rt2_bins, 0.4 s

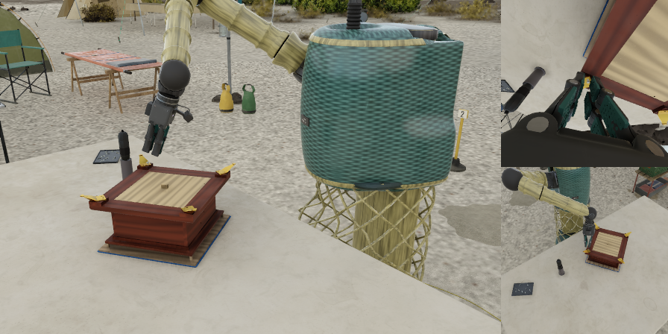R 686 -14 205, 33 -14 -93, 43 90 1, 12. Base. Camera 788 1321 661, -27 -89 -37, -96 30 -1

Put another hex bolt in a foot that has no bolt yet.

0 145 75 151 140 152 76 227 128 128 128
